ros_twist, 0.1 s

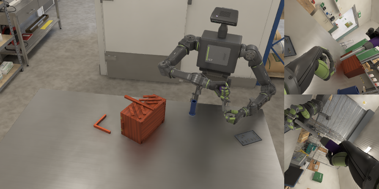R 548 133 1060, 71 68 -17, -68 73 6, 0, tips 36 63 103, 20 35 71, 6 34 70, -9 31 65, -21 38 54. L 479 128 870, 15 -99 -1, -98 -15 9, 0, tips 20 -41 105, 21 -53 107, 7 -45 63, -10 -43 56, -22 -42 51. Base. Camera 1996 96 2090, -76 -27 -60, -34 94 1

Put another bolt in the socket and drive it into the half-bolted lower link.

right_twist: {linear: {x: 0.002, y: 0.001, z: -0.011}, angular: {x: 0.00, y: 0.00, z: 0.00}}
right_gripper: {position: 0.000}
right_thumb: {thumb_x: 0.000, thumb_y: 0.000, thumb_z: 0.000}
right_index: {index_x: 0.000, index_y: 0.000, index_z: 0.000}
right_middle: {middle_x: 0.000, middle_y: 0.000, middle_z: 0.000}
right_ring: {ring_x: 0.000, ring_y: 0.000, ring_z: 0.000}
right_little: {little_x: 0.000, little_y: 0.000, little_z: 0.000}
left_twist: {linear: {x: -0.001, y: -0.007, z: 0.015}, angular: {x: 0.00, y: 0.00, z: 0.00}}
left_gripper: {position: 0.000}
left_thumb: {thumb_x: 0.000, thumb_y: 0.000, thumb_z: 0.000}
left_index: {index_x: 0.000, index_y: 0.000, index_z: 0.000}
left_middle: {middle_x: 0.000, middle_y: 0.000, middle_z: 0.000}
left_ring: {ring_x: 0.000, ring_y: 0.000, ring_z: 0.000}
left_little: {little_x: 0.000, little_y: 0.000, little_z: 0.000}
cmd_vel: {linear: {x: 0.000, y: 0.000}, angular: {z: 0.00}}
